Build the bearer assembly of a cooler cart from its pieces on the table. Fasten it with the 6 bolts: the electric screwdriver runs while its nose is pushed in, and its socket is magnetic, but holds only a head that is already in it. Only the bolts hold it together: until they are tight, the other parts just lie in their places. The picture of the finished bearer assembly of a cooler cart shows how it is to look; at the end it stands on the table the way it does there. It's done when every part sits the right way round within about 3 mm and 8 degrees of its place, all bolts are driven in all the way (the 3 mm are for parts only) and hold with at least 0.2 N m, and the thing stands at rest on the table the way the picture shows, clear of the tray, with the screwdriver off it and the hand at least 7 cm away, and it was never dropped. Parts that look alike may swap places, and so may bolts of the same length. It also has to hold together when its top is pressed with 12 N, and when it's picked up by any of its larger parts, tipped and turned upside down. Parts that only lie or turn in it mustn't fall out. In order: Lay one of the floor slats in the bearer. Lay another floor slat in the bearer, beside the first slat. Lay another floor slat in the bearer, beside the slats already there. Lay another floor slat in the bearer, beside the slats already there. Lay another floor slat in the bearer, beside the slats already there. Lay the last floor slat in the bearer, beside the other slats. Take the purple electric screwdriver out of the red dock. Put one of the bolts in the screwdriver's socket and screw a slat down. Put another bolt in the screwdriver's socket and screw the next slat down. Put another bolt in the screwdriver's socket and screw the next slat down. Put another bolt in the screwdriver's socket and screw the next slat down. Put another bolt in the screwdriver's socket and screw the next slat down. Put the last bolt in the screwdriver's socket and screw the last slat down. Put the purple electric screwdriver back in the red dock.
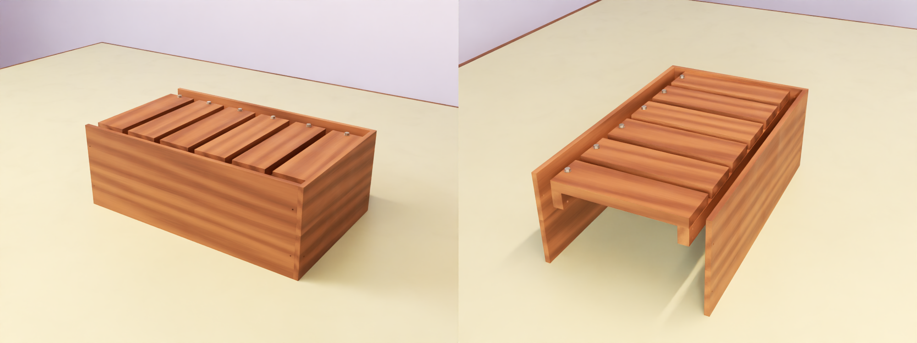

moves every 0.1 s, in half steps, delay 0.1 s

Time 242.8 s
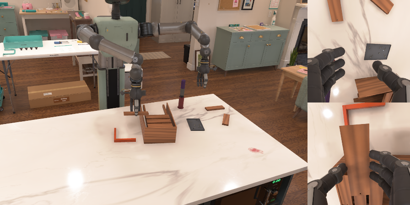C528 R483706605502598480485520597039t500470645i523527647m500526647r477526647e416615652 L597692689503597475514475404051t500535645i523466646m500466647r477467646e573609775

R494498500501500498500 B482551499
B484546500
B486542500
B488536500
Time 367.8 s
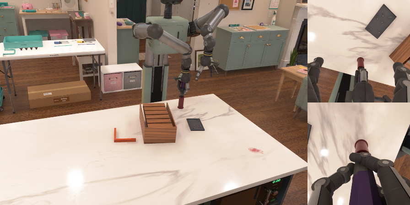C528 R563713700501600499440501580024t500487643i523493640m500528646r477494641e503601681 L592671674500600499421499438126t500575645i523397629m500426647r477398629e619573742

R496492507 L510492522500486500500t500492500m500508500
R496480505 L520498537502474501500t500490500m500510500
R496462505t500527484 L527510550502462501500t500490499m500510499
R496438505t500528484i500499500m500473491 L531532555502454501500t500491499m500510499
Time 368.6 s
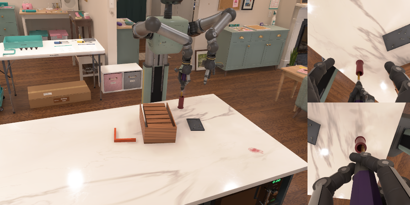C528 R563695701501600500440501580024t500488643i523494641m500529646r477493641e499591682 L602684689499600502465502406091t500558645i523397629m500449647r477398629e635579748

R514414508502514501500e497454518 L510594530502444499500t500492500m500512492e525562487
R526418512500524500500 L508598523502444499500t500492500m500511488
R539424516500530500500 L507598519502444499500t500491498m500510488
R540434520502532501500e529468530 L506592514502448499500t500491495m500510492
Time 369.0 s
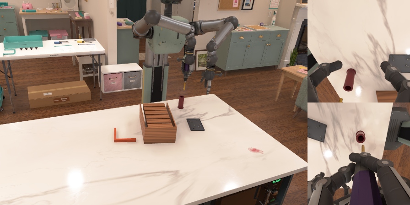C528 R567677702501600500452500588023t500488643i523493641m500530646r477493640e498581686 L604705695499600504507504400067t500550645i523397629m500465637r477398629e641593746

R537438522500530500500t500526485e528454538 L503582509502454499500t500491491m500510496
R526452518500522500500 L502560507502466499500t500491489m500510499
R513468512500514500500 L501536504500480500500t500491488m500510499
R504484507 L498518501498490499500t500490492m500510500
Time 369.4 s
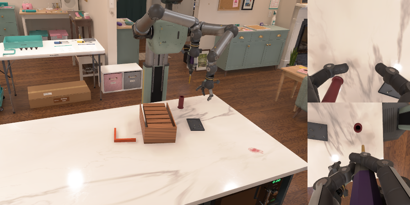C528 R575666706500600500470500595023t500489644i523493641m500530647r477493641e504573693 L606721697498600506537506407043t500537636i523397629m500477631r477398629e643606743

R499492502500502500500m500469489 Lt500492496m500505500
Lt500493499m500505500
Lt500494500m500505500
Lt500493500
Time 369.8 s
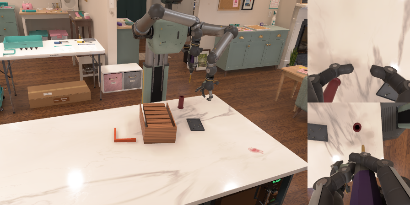C528 R575665706500600500472500596023t500489644i523493641m500530646r477493641e505572693 L605723696498600505540506408026t500528629i523397629m500484631r477398629e643608743

Lt500491500 B504496500
Lt500489500 B512488500
Lt500499499m500502499 B522477501
Lt500499498i500502501m500505497r500501501 B530468501
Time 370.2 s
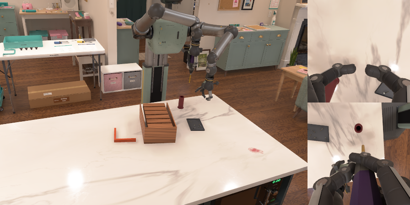C528 R574665704500600500471500596023t500489644i523493641m500530646r477493641e503572690 L604723693497600504540505408013t500519630i523397629m500488631r477398629e642608740

Lt500497497i500505504m500509495r500503503 B537461501
Lt500495497i500506505m500509495r500506505 B540458501
Rr500499500 Li500506505m500506497r500506505 B540459501
Lt500500502i500501500m500492504r500501501 B535463501
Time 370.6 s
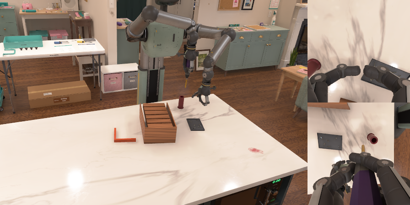C528 R564665680500600501471500596023t500489644i523493641m500530646r477493641e494572670 L594723670498600505540506408002t500516627i523402633m500496626r477402632e633609720

L502496509500500500500t500498503i500494495m500491505r500495496 B529469500
L502496507 B520479500
Rr500498499 Lt500498501 B510490500
hold
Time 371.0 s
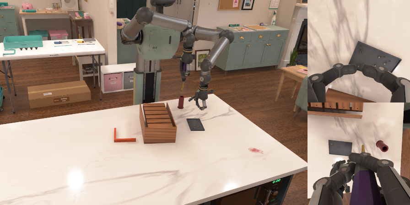C528 R557665665500600501471500596023t500489644i523493641m500530646r477493641e487572653 L588723655498600506540506408008t500514629i523398630m500489630r477399630e626608703

Ri500499500
hold
R499498498
hold
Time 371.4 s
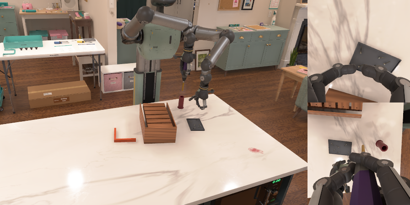C528 R559665667500600500471500596023t500489644i523493641m500530646r477493641e487572653 L589723657498600505540506408008t500514629i523397629m500488631r477398629e626608703

Ri500498499
hold
hold
hold
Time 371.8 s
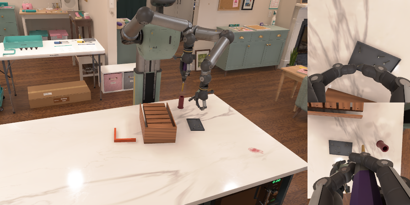C528 R558665666500600500471500596023t500489644i523493641m500530646r477493641e487572653 L588723656498600506540506408008t500514629i523397629m500488631r477398629e625608702

hold
hold
hold
hold
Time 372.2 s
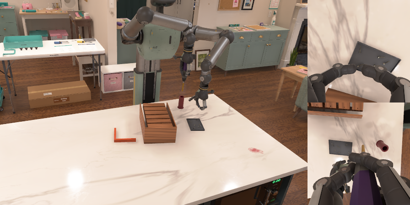C528 R558665666500600500471500596023t500489644i523493641m500530646r477493641e487572653 L588723656498600505540506408008t500514629i523397629m500488631r477398629e625608702

hold
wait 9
L498500501
L496510501
R497496503500502500500 L496524501
